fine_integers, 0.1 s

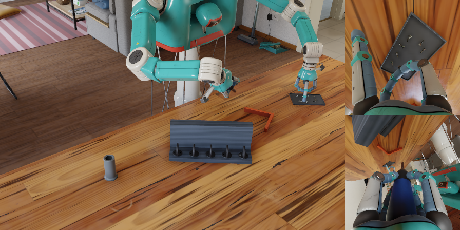R 467 -279 1034, -26 75 -61, -59 38 71, 28, tips 0 -20 123, 20 0 123, 0 21 123, -22 0 122. L 487 284 797, 1 0 -100, 86 51 0, 0, tips 0 4 110, 90 0 114, 0 -5 110, -86 0 117. Base. Camera 1240 -1269 1702, -62 57 -54, 68 73 0
46653,-27866,103377,-10523,25688,13569,2804,0,-2030,12310,1998,0,12252,0,2114,12275,-2157,0,12214,48702,28432,79734,15458,27277,-9,0,0,435,11033,9020,0,11377,0,-518,11039,-8574,0,11653,0,0,0

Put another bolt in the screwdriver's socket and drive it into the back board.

46375,-27243,102985,-10530,25682,13573,1324,100,1170,10106,-2205,-100,8652,500,-2087,8773,1640,-100,9216,48113,25883,81240,18174,24979,-478,0,0,359,10928,8976,0,11398,0,-193,10770,-8565,0,11660,9,-2,2
